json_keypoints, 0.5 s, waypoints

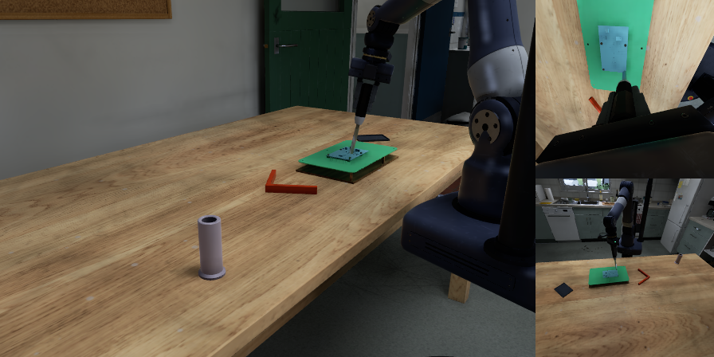R 502 -63 193, 11 15 -98, -78 -61 -18, 28. Base. Camera -385 862 417, 78 -53 -33, -57 -82 -1
{"arm": {"points": [488.8, -80.5, 311.3, 520.1, -48.5, 197.5, 483.2, -77.2, 189.2]}, "base": [0.0, 0.0, 0.000]}

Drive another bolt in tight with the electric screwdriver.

{"arm": {"points": [468.7, -104.9, 299.3, 496.6, -70.5, 187.3, 481.3, -82.2, 181.7]}, "base": [-0.1, 0.1, 0.000]}
